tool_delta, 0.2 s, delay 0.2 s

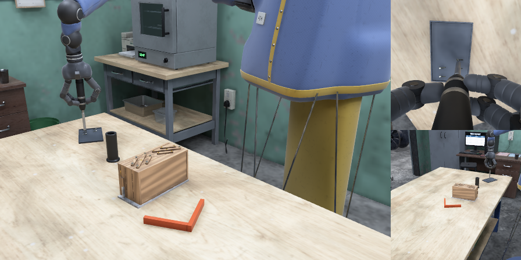R -457 457 1450, 3 100 6, -96 4 -26, 16, tips 0 -24 159, 15 18 158, -15 11 160. Base. Camera 593, 0 37 93, 100 0 0

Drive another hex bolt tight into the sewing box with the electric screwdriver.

R504498516500500500485t500513493i500485492m500495497
